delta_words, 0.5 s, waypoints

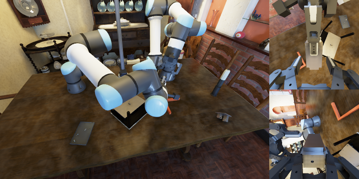R 142 419 521, 25 38 89, -28 91 -31, 41. L 164 382 564, -28 91 -32, -93 -16 34, 67. Camera 1446, 0 66 76, 100 0 0

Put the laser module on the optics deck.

R up 1 tipaway 0 close 10 L left 13 down 43 near 14
